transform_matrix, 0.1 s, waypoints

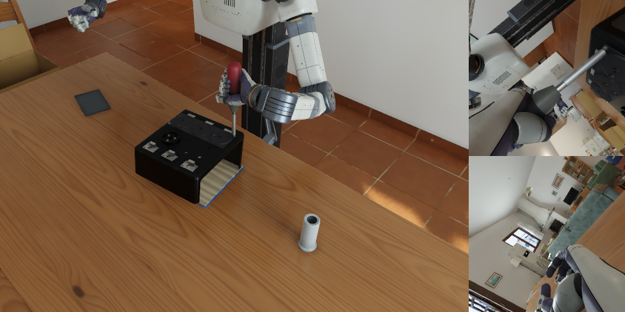R 441 -333 1070, 15 97 17, 99 -15 0, 3, tips 17 34 107, 18 60 108, 7 43 74, -10 40 66, -21 39 59. L 449 262 1038, 50 -86 -9, 86 49 14, 0, tips 36 -65 101, 20 -35 72, 6 -33 72, -9 -28 68, -21 -28 65. Base. Camera 1078 919 1611, -55 -50 -66, -67 74 0
right matrix: -0.028 0.988 0.152 0.441 -0.166 -0.155 0.974 -0.333 0.986 0.002 0.168 1.070; gripper: 0.003; thumb: 0.017 0.034 0.107; index: 0.018 0.060 0.108; middle: 0.007 0.043 0.074; ring: -0.010 0.040 0.066; little: -0.021 0.039 0.059
left matrix: 0.082 0.860 0.503 0.449 0.146 0.489 -0.860 0.262 -0.986 0.144 -0.086 1.038; gripper: 0.000; thumb: 0.036 -0.065 0.101; index: 0.020 -0.035 0.072; middle: 0.006 -0.033 0.072; ring: -0.009 -0.028 0.068; little: -0.021 -0.028 0.065
base: 0.000 0.000 0.000

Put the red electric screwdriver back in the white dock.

right matrix: -0.028 0.988 0.150 0.441 -0.166 -0.153 0.974 -0.332 0.986 0.002 0.168 1.069; thumb: 0.017 0.033 0.107; middle: 0.006 0.043 0.073; ring: -0.010 0.041 0.066; little: -0.022 0.039 0.059
left matrix: 0.079 0.859 0.505 0.448 0.153 0.490 -0.858 0.261 -0.985 0.145 -0.092 1.040; thumb: 0.034 -0.071 0.098; index: 0.021 -0.042 0.053; middle: 0.005 -0.044 0.057; ring: -0.012 -0.044 0.055; little: -0.022 -0.040 0.045
base: 0.000 0.001 0.001
